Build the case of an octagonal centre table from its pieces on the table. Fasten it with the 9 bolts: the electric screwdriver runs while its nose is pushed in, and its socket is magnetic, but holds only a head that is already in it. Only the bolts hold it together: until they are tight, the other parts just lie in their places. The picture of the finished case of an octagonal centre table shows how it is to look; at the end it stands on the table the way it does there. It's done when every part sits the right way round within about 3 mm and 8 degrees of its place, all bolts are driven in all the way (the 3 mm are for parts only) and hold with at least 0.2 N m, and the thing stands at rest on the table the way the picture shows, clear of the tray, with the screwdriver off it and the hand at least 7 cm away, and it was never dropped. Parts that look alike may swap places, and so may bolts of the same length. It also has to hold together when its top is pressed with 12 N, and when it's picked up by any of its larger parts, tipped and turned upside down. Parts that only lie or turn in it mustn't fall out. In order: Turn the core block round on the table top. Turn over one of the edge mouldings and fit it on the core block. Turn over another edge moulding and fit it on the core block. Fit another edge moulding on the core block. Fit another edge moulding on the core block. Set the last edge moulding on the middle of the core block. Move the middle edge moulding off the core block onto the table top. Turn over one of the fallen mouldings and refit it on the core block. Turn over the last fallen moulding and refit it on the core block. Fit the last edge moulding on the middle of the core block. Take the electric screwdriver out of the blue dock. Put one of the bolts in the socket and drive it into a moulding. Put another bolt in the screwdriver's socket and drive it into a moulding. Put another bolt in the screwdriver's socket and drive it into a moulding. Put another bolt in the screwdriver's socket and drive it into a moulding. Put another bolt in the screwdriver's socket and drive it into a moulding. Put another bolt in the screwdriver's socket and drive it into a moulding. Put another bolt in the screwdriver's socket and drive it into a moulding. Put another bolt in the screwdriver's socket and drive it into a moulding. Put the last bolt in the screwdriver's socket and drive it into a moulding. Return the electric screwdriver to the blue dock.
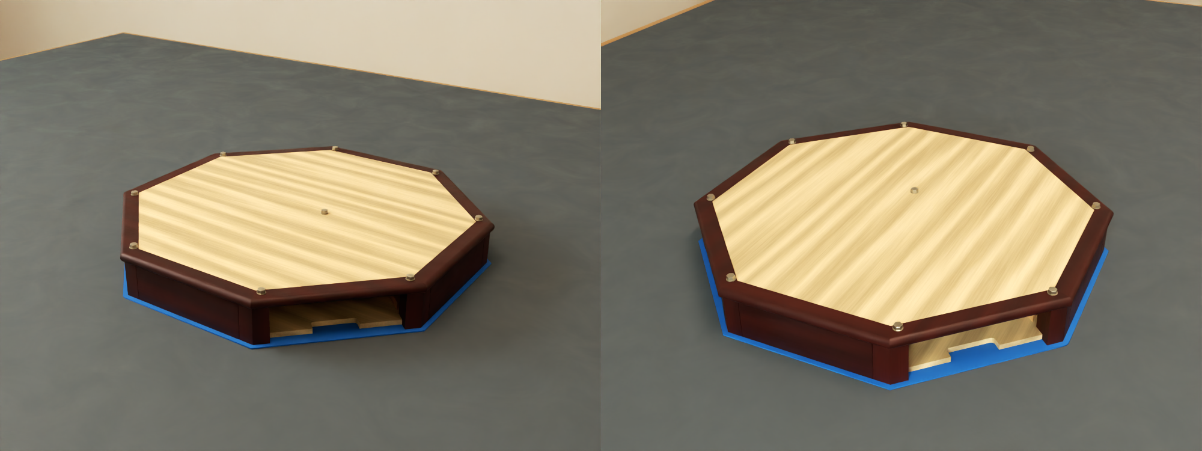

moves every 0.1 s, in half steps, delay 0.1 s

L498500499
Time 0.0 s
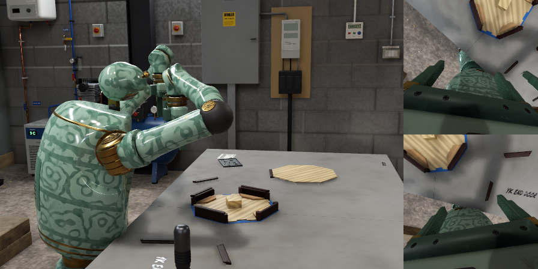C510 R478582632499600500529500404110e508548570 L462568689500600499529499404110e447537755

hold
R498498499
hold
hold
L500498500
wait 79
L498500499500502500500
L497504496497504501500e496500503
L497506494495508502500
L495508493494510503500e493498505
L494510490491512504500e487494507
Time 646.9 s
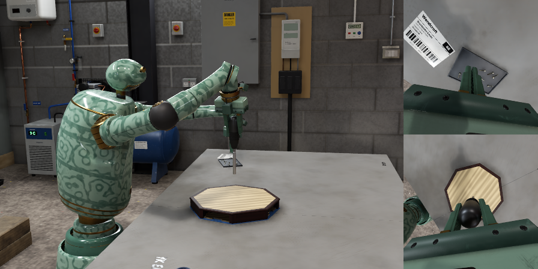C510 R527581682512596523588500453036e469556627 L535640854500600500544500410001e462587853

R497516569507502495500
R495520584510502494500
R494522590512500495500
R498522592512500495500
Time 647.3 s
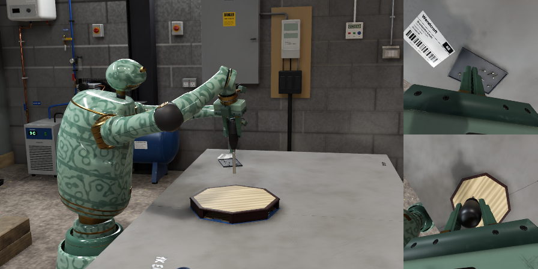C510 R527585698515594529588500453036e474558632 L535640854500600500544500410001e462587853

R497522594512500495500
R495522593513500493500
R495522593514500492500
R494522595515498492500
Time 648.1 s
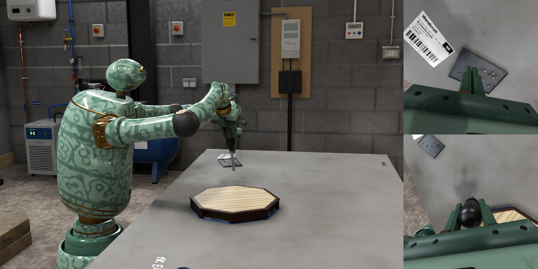C510 R526596739523585547589501455036e486568650 L535640854500600500544500410001e462587853

R500520593520496493500
R499520595520496493500e516532550
R497518594521496491500
R494518595521494491500
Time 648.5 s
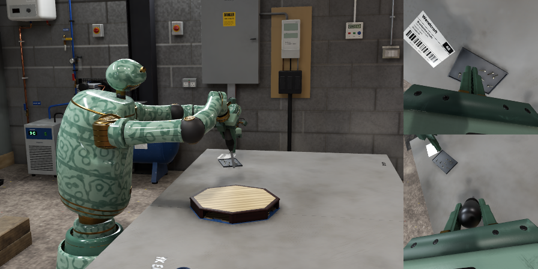C510 R526601760526576559591502458036e489576661 L535640854500600500544500410001e462586853

R494518595523494492500
R495518593523494492500
R495518593523494492500 L498500499497496501500
R495516593524494493500 L498502499492486502500
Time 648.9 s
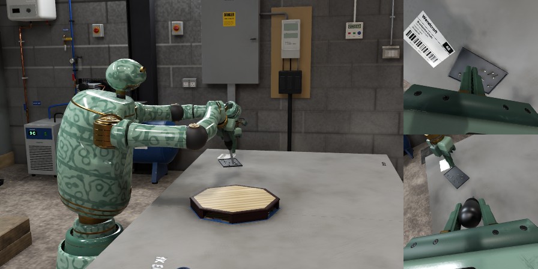C510 R526606780527564572593504462036e490586674 L535640854500600499544500410001e462587853

R495516593526492494500 L496506500485472506500
R497518594527492492500 L493510501476452510500
R497518589526494494500 L490514501466434513500
R495516577523494495500 L492516502458422511500
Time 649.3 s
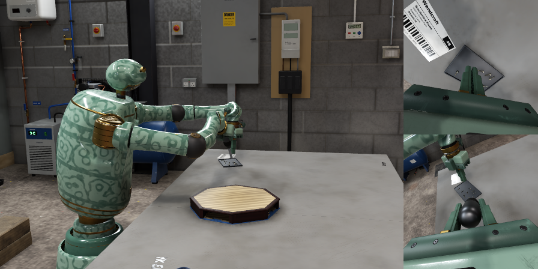C510 R525611801525548584595506469036e488597689 L534642854496599484568491427001e464587851

R494512561519496494500 L496512500458420507500
R495506543514498496500 L495506497461428504500
R496502525508498498500 L496498491468444501500
R497498510 L495490484479464497500
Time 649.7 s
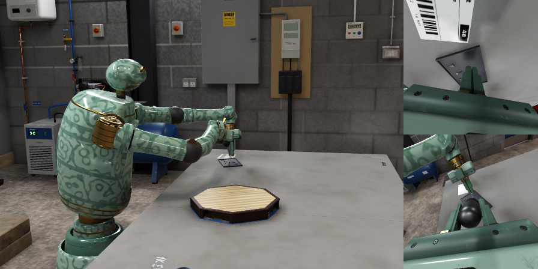C510 R524614813523537590596507472036e484601697 L533645853509589455596480479001e458591856

L494486481488480498500
L495486484
L498490487
hold
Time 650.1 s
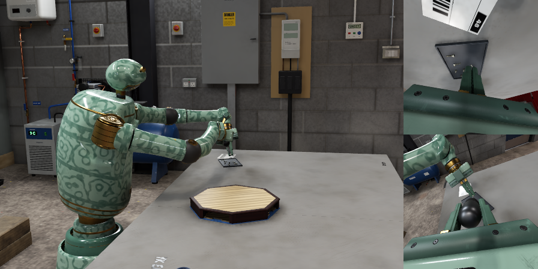C510 R524614814523537590596507473036e484601698 L532642850516585450597478494001e454592860

hold
hold
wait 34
L497496496
L495496493
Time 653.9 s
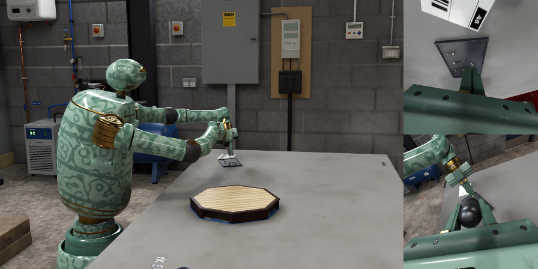C510 R524614814523537590596507473036e484601698 L532642850516585450597478494001e453591860

L495496488
L495494488
L497494489
L497494489
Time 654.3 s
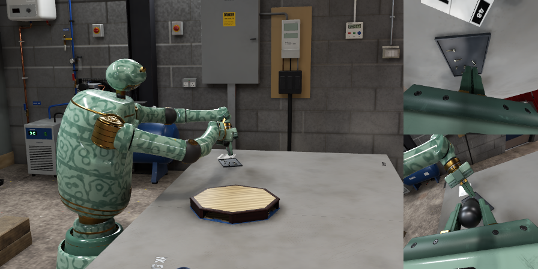C510 R524614814523537590596507473036e484601698 L532641847516585450597478494001e452591861

L497492489
L496492491
L495490488
L496488486
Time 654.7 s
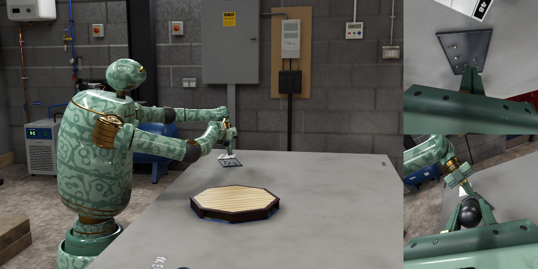C510 R524614814523537590596507473036e484601697 L531641846516586451597479494001e451591862

L499488486
L499488486
hold
L498492492
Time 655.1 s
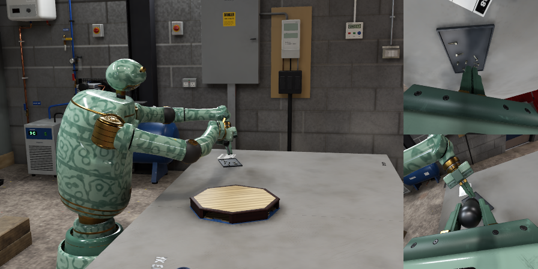C510 R524613813523537590596507473036e484601697 L531640845516586451597479494001e450591862

R500502504
hold
L499496497
L501498498
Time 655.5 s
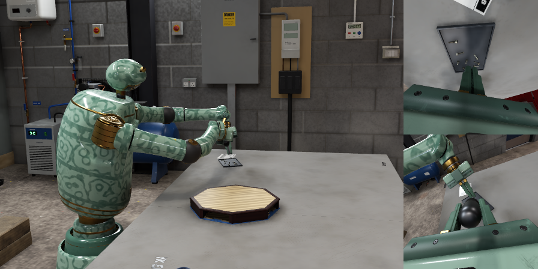C510 R524614814522537590596507473036e484601697 L531640845516586451597479494002e450591862

L500498500
L500498500
hold
hold
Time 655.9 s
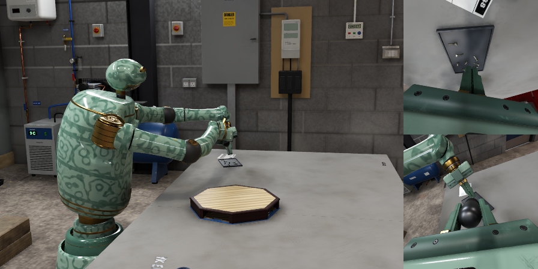C510 R524614814523537590596507473036e484601698 L531640845516585450597479494001e451591862

L499496497
hold
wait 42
L499498497500500500514
L499498497500500500508
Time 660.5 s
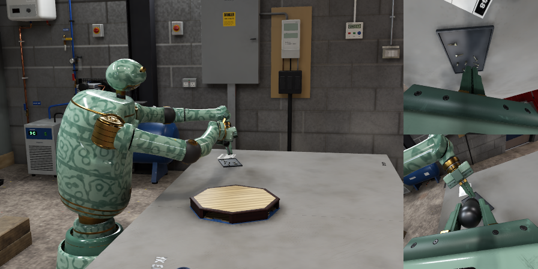C510 R524614814523537590596507473036e484601698 L531640845516585451597479494003e451591862

hold
hold
hold
R498496499503500499500 L499494502
L498490508
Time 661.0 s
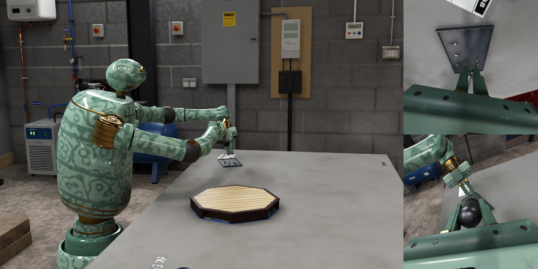C510 R524614814523536590596507473036e484602698 L531640845516585450597479494011e451591862

R497492494 L495484513500504500500
R495486488e508486486 L494478519504510500497
R492468477 L491476516512524499500
R487452466 L489482512518540501500
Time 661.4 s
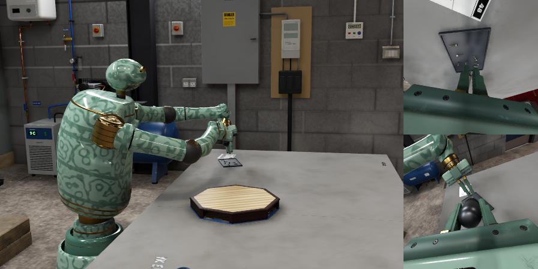C510 R523611812523536590596507473036e485600694 L530636849511587452596479484006e453589861

R502510508 L503504495496488500500
hold
hold
hold
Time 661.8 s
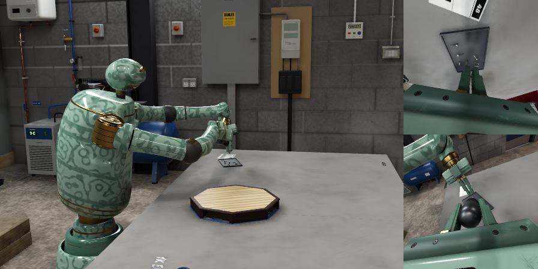C510 R524613814523536590596507473036e485600696 L531637849513586451597479489006e452589861

hold
hold
hold
R498498499
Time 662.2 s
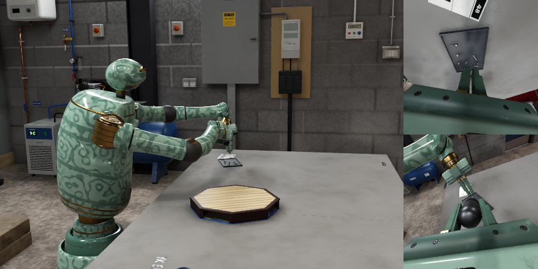C510 R524613813523536590596507473036e485600696 L531637848514586451597479489006e452589861

hold
hold
hold
hold
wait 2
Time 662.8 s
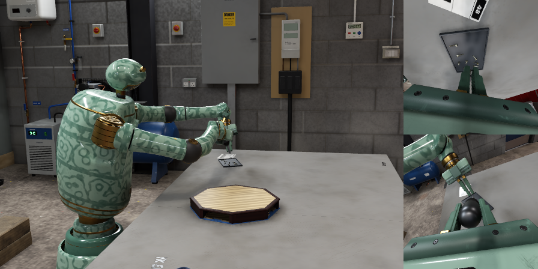C510 R524613813523536590596507473036e485600696 L531637848514586451597479489006e452589861

hold
hold
hold
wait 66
L498498499500500500509
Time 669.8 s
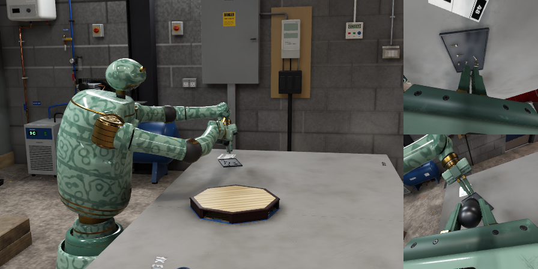C510 R524613813523536590596507473036e485600696 L531637848514586451597479489006e452589861

hold
hold
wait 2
L496494503500502500500
R496494498 L497488505503506499500
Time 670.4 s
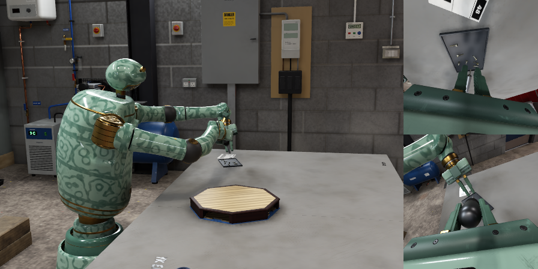C510 R524613813523536590596507473036e485600696 L531637848513586451597479489015e452589861

R495488493 L494486506509520500500
R495480484 L491488504516536500500
R493464471 L489494499526556498500
R488450459 L488498493533570498500
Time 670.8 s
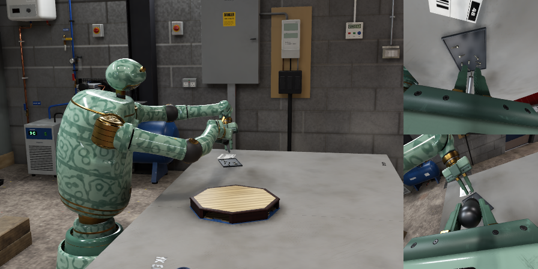C510 R523610810523536590596507472036e486599692 L529635850505590457593480468015e457587858

R485442448500500500500 L489500492536578492500
R482442440496500498500 L491504491536582488500
R480450432492498498500 L494508490533578486500
R477464424487498500500 L498512492526570485500
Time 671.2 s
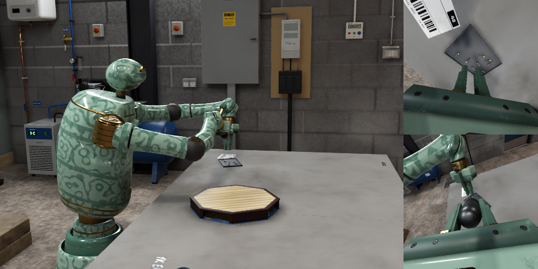C510 R520599799524538589596506472036e489593680 L527636848494599485556491418015e459588857

R476478414480498498500 L498518495519552485500
R474488409474498497500 L500522496512534491493
R474494406471498498500 L499520497507516495500
R476496405471496498500 L498518499
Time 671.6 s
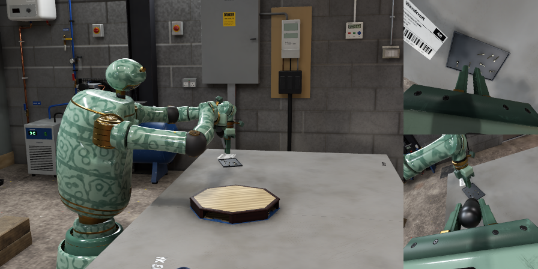C510 R515595780523552582596500473036e489583664 L528640847500600499524499403006e456591858

R475498407473496499500 L497510501500500500500
R473498408472498501500
R472498405474498502500
R471496402474496502500 L498496499
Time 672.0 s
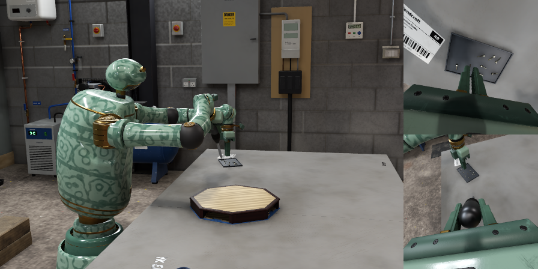C510 R510595759521568570597495476036e486574650 L528642847500600500523500403006e456592858

R471496402474496502500
R473494403475496505500
R473496403475496505500
R472496405478496504500
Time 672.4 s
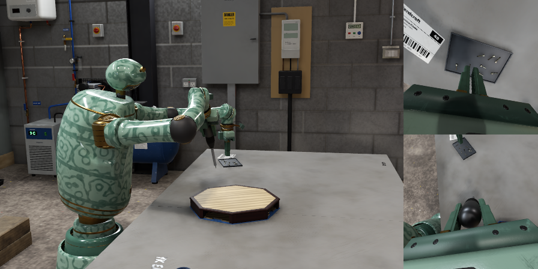C510 R504594738518581556598493480036e479567637 L528642847500600500523500403006e456591858

R471496402479496505500
R471494402478494506500
R472494405480494507500
R471492407480492507500
